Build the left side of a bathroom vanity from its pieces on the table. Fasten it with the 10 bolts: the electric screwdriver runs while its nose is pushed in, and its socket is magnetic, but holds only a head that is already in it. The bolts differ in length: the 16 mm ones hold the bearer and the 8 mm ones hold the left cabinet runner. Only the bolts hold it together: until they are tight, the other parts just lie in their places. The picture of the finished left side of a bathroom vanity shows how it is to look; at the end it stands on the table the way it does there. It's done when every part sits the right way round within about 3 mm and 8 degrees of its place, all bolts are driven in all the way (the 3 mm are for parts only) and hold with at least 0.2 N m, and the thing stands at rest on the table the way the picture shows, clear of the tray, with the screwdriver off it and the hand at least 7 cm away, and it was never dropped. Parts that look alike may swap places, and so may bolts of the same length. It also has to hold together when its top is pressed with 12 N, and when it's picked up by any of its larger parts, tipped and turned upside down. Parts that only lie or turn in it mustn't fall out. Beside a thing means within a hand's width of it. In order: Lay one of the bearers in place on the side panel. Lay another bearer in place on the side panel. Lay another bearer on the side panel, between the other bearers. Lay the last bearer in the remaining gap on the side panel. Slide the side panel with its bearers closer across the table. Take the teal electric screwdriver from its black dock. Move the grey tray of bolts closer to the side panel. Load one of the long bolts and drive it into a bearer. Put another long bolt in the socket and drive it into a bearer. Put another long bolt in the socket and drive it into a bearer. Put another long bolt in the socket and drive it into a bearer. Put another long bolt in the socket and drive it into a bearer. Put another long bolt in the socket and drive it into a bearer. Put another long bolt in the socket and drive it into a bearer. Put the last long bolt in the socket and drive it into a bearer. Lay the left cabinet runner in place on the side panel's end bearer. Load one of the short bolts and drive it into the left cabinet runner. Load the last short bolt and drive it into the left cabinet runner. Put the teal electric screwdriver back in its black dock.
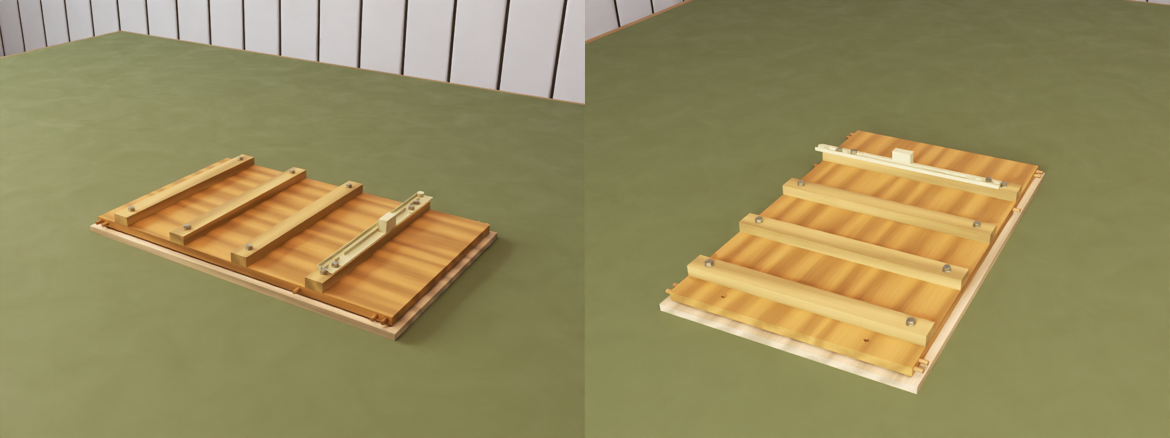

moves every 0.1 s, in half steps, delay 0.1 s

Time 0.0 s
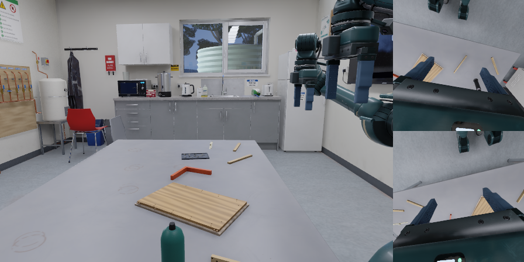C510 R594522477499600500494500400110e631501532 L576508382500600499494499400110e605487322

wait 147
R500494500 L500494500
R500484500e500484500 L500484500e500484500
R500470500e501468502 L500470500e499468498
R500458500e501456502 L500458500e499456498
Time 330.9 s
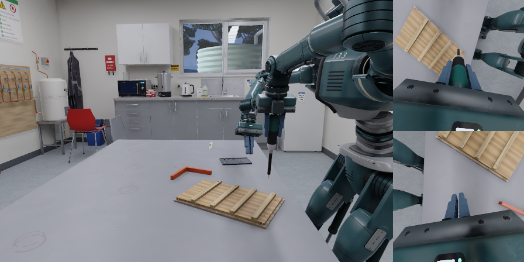C510 R556574517497590457405484473005e593494600 L563542454501599511600500493030e574471376

R495522603528454514500e526488519 L509526500485500500500
R495520603527454512500 L503524501e485500520
R498520604528454509500 L502520499
R498516599528452509500
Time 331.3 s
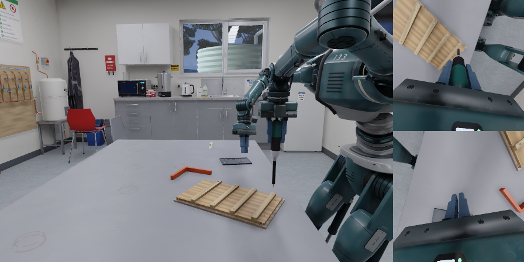C510 R555579539498597476422484440005e599490604 L564548454500600501600500493030e571470381

R501522596528452505500 L500502500
R497522589526456504500
R497526573521464502500
R501536548513476501500
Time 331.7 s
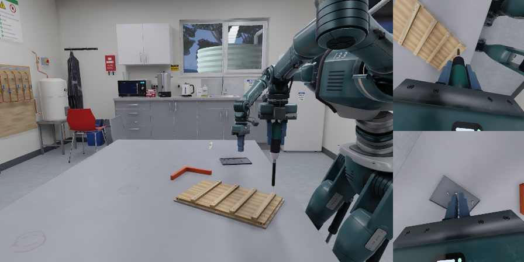C510 R554584559499600495447495415005e602491606 L564549454500600501600500493030e571470381

R502538525509486500500e499522498
R502530510
R500518504
R500508500
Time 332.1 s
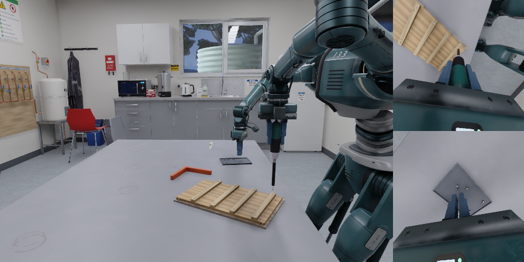C510 R554591565499600500455500410005e602494605 L564549454500600501600500493030e570470381

R499502498
hold
hold
hold
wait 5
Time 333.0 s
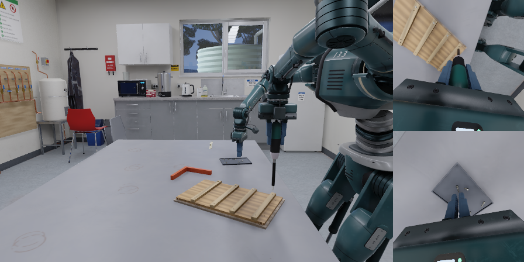C510 R554591565499600500455500411005e602494605 L564549454500600501600500493030e570470381

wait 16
R500500500500500500503
R502506499 L502504504
R504514498 L503512507
R504522498 L504516509
R504524498 L503514507
R504520498 L502510504
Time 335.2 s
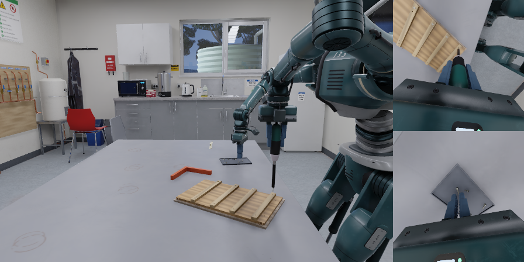C510 R555595564499600500455500411006e601496604 L565551455500600501600500493030e569471383

R501514497 L501506502
R499510498 L500504500
R500506500500500500494 L501502497
R500504500
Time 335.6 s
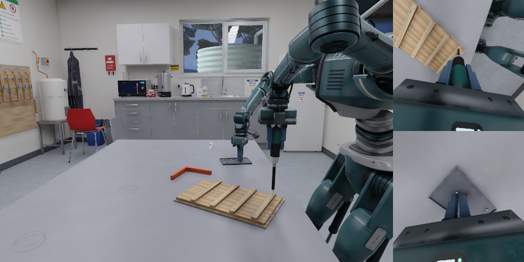C510 R555598564499600500455500411006e600497604 L565553455500600501600500493030e568472384

L498498501
hold
L499500503
L503500501
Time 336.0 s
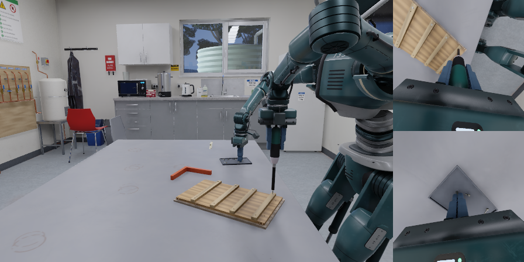C510 R555598564499600500455500411001e600497604 L565553455500600501600500493030e568472384

L499500498
L497500497
L496500502
L499498503
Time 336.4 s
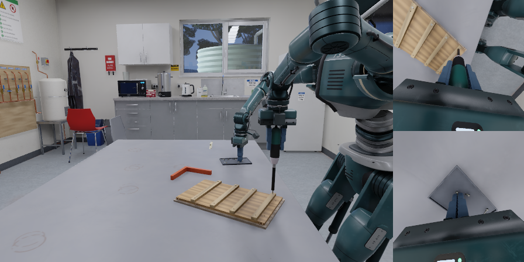C510 R555598564499600500455500411002e600497604 L564553455501600501600500493030e568472384

L504498500
L504498498
L497500497
L496500500
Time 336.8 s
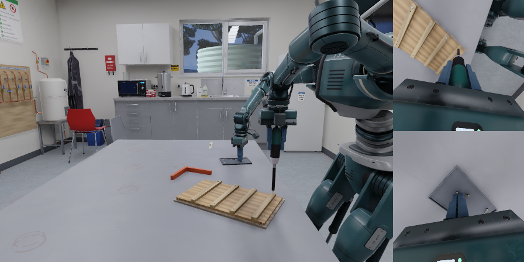C510 R555598564499600500455500411002e600497604 L565553455500600501600500493030e568472383

L500500504
hold
L503500501
hold
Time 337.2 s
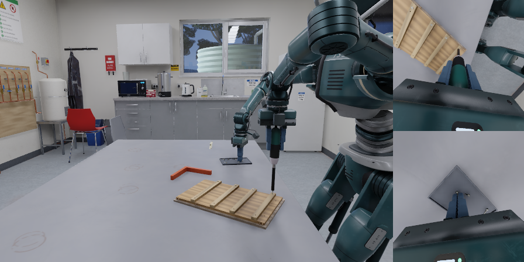C510 R555598564499600500455500411002e600497604 L565554455500600501600500493030e568472384

L500500500
L498500501
hold
hold
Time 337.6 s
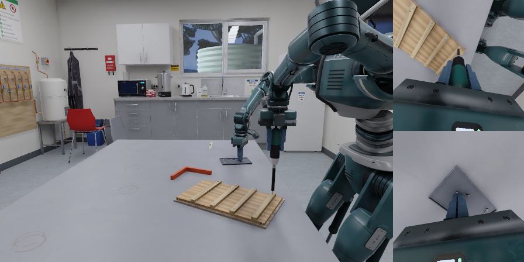C510 R555598564499600500455500411002e600497604 L565554455500600501600500493030e568473384

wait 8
R500500500 L500500500
R500492500 L500504500
R499478498 L500506500
R498460496 L502504499
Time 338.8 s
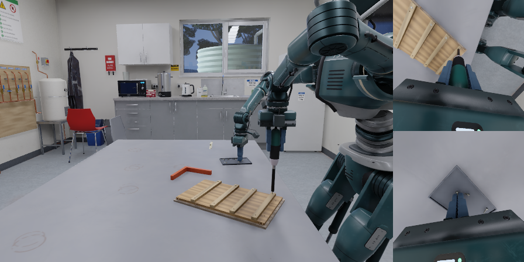C510 R555596564499600500455500411002e600496604 L565555455500600501600500493030e568473384

R495450489496506500500 L502502499
R491452469489514500500
R484458448483524501500 L499500498
R476466430476532500500 L498502501
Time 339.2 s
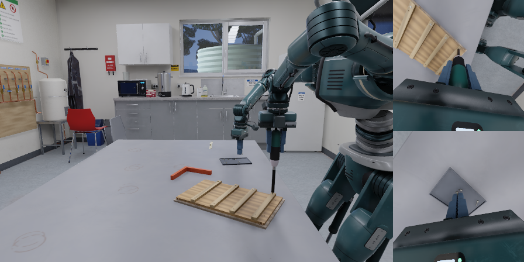C510 R553585557498600493446493416002e602494605 L565556455500600501600500493030e568474384

R470472417471536498500e476498484 L499504503
R470478413470538496500 L501504502
R469478411470538496500 L503506501
R472476412471538493500 L501508497
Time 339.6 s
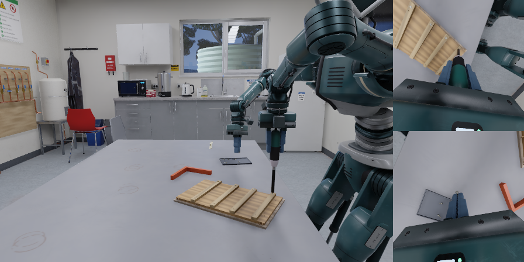C510 R547580538496596472425479437002e596494602 L565556455500600500600500493030e567473385

R472472412470536491500 L500508496
R474474411469536490500 L499510498
R472474412468534488500e471510478 L498512501
R472474416469532485500 L498512501
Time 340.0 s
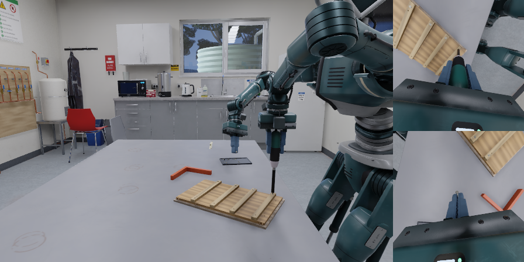C510 R541574519494588452410475466002e590497597 L565557455501600501600500493030e567474384

R473474429472528486500 L500512500
R479480448480520489500 L500512500
R487490466487512495500
R493496484494506496500
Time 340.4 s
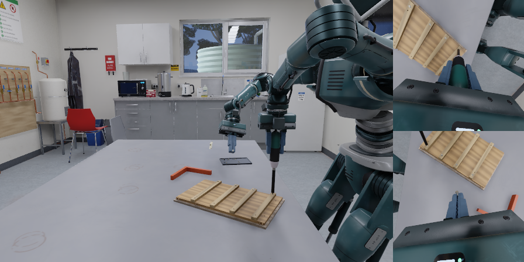C510 R537570507492580440404479484002e586500593 L565557456500600500600500493030e567474385

hold
R500500500500500500500
hold
L500512500
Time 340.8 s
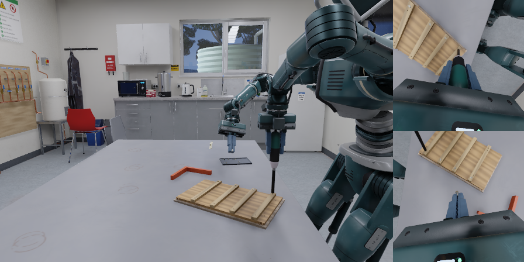C510 R536570506492579440403479485002e586500593 L565557456501600500600500493030e567475385

hold
hold
hold
hold
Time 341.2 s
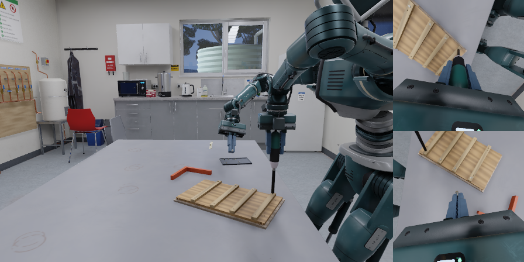C510 R536570506492579440403479485002e586500593 L565557456500600500600500493030e567475385

L497512499
hold
hold
L499510498
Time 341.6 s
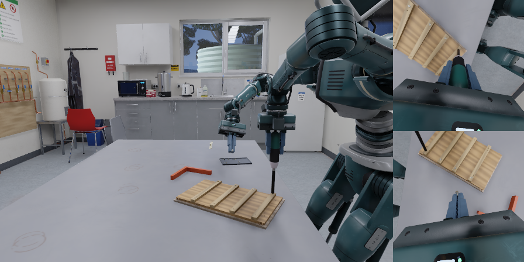C510 R536570506492579440403479485002e586500593 L565557455501600500600499493030e567475385

hold
L498510501
hold
L498510501
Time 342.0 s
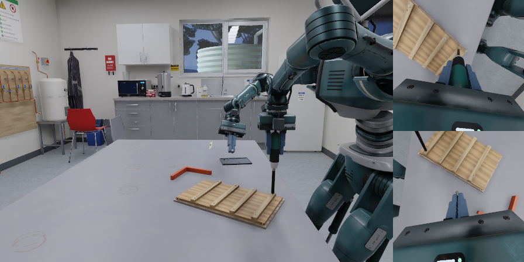C510 R536570506492579440403479485002e586500593 L565557456501600500600499493030e567475385

hold
L500510500
hold
hold
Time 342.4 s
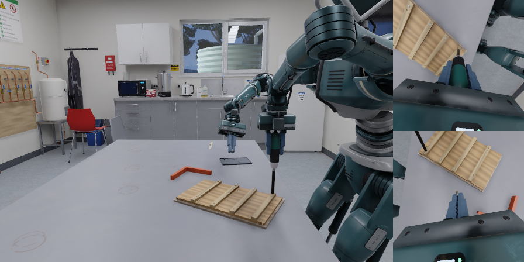C510 R536570506492579440403479485002e586500593 L565558456501600500600499493030e567475385

hold
hold
L497508499
L499510498
